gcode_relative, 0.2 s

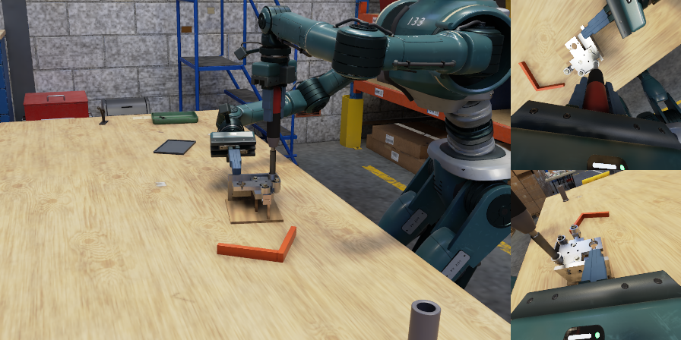R 527 70 844, -6 93 -37, 100 6 0, 0. L 443 92 980, 0 -1 -100, -68 -74 0, 31. Base. Camera 585 1378 1267, -7 -95 -31, -100 7 1

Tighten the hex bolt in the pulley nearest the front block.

T2 G91 G1 X0.0 Y-0.1 Z-0.7 A0.0 B0.0 C0.0 S0.2
